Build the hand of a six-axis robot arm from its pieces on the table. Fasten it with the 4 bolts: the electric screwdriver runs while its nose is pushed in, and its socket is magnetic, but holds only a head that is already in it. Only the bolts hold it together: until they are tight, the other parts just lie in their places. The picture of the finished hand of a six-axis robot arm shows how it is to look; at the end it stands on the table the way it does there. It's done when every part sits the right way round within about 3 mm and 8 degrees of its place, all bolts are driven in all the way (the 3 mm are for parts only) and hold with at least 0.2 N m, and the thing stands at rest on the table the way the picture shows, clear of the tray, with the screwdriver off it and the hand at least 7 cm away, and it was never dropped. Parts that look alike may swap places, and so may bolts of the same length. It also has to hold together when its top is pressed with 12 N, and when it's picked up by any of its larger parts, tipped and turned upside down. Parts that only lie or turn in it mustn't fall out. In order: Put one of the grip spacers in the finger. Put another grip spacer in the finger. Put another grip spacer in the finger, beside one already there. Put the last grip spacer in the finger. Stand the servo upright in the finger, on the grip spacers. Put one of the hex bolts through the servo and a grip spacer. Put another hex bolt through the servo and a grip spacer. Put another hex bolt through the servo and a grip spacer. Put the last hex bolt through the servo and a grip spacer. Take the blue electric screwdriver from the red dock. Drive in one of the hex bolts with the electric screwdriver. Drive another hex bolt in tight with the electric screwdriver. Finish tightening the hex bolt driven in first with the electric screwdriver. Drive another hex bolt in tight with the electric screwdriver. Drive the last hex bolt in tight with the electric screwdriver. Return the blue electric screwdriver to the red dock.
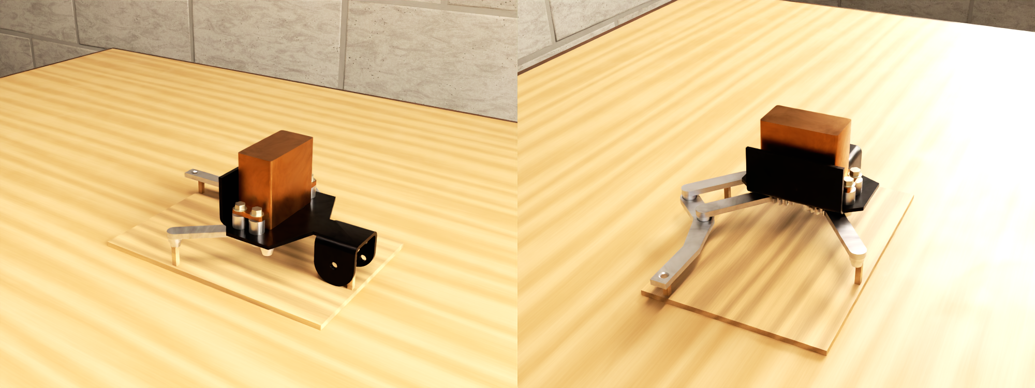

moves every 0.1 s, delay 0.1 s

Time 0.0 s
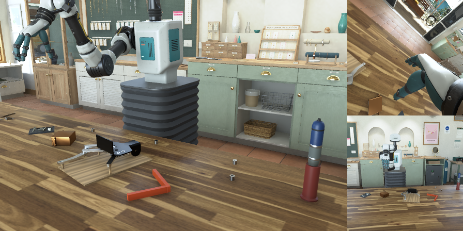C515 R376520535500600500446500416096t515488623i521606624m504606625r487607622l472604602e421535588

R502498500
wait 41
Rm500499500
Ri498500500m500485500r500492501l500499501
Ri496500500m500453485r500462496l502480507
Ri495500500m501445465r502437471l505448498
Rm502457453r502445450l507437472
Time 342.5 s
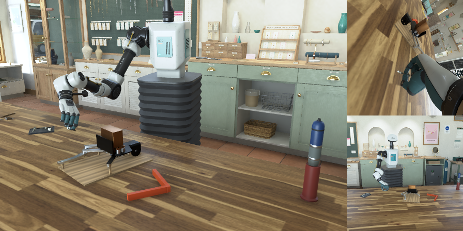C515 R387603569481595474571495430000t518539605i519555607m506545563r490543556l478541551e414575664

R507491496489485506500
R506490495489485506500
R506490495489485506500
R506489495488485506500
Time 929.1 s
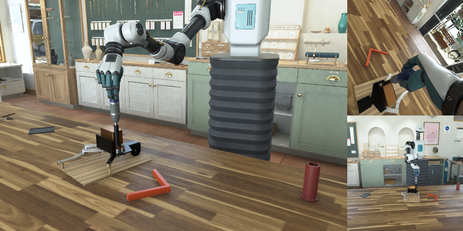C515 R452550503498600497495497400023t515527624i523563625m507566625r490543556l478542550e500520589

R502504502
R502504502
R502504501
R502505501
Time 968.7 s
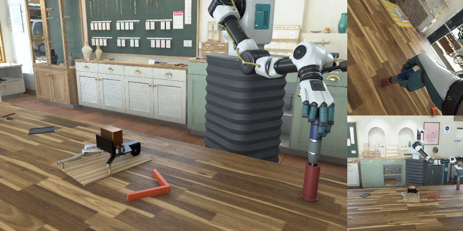C515 R601565451499600497494497400022t515527624i523562625m506567625r490543555l478542550e581527553

R502502501
R502502502
R501502502
R501502501
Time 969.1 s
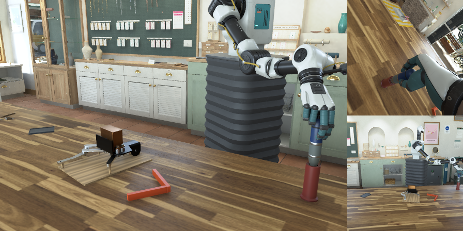C515 R602567451499600497494497400022t515527624i523562625m506567625r490543555l478542550e581527553

R501502501
R501502501
R501503501
R500497502
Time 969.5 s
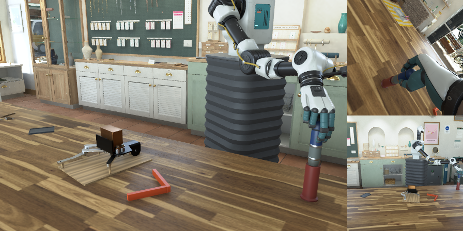C515 R602568450499600497494497400022t515528624i523562625m506567625r490543555l478542550e581527553

R500497502
hold
hold
hold
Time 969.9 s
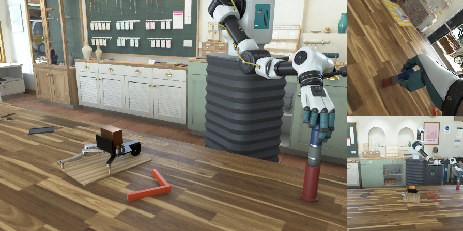C515 R602568451499600497494497400022t515527624i523562625m506567625r490543555l478542550e581527553

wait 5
Rt501517495i499494498m500490496
Rt500502500i500499500m500499500
Rt500498500i500502500m500502500
Rt500496500i500504500m500504500
Rt500491499i500510500m500509500r500499502l500499501
Ri500511500m500509500r500499504l500499503
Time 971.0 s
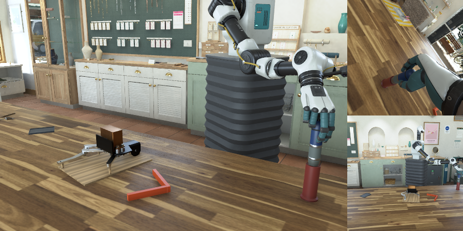C515 R602568451499600497494497400032t514523625i523567625m506571625r490543556l478542550e581527553

Rt500496500i500507500m501504500r500498507l501498506
Rm501499500l500499504
Rt501492500i500510500m500508500r500499503
Rr500500502l501498503
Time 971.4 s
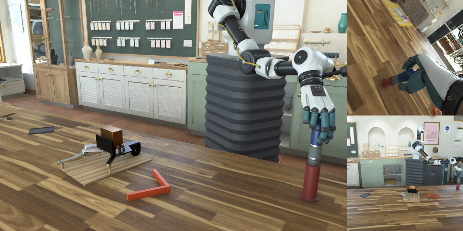C515 R602568451499600497494497400044t515517624i523576625m506576625r490541562l478540555e581527553

Rm500508500r500500502
Rl501499503
Rr500500502
Rr500500502
Rl500501501
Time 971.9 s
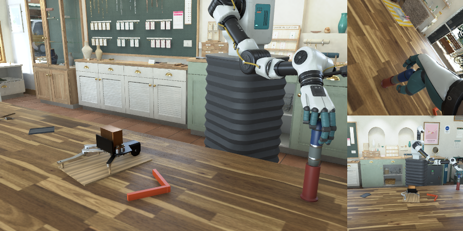C515 R602568451499600497494497400060t515510624i524584625m506584625r490540566l479539559e581527553

R501496501
R501492501
R501486502
R500480502
R500473502
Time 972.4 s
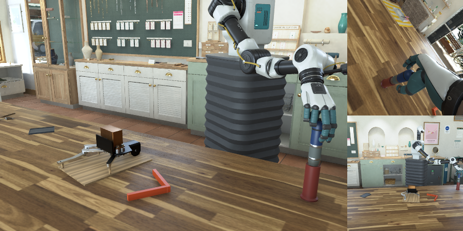C515 R602564451499600497494497400060t515509624i524584625m506584625r490540566l479539560e581527553

R500466501
R500463501
R500465502
R501472502
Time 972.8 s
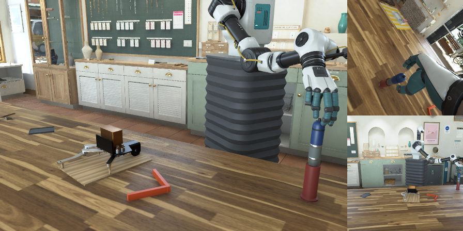C515 R602551451499600497494497400060t515509624i524584625m506584625r490540566l479539560e582524551

R501481501
R501490501
hold
hold
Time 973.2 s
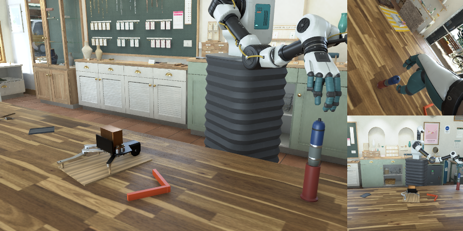C515 R602545451499600497494497400060t515509624i524584625m506584625r490540566l479539560e583522549

hold
hold
hold
hold
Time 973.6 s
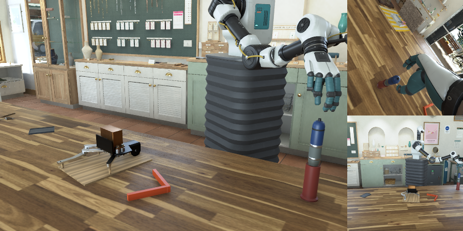C515 R602545451499600497494497400060t515509624i524584625m506584625r490540566l479539560e583522549

hold
hold
hold
hold
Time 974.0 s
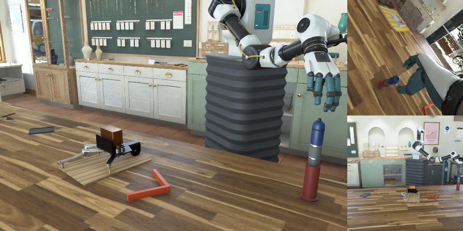C515 R602545451499600497494497400060t515509624i524584625m506584625r490540566l479539560e583522550

done
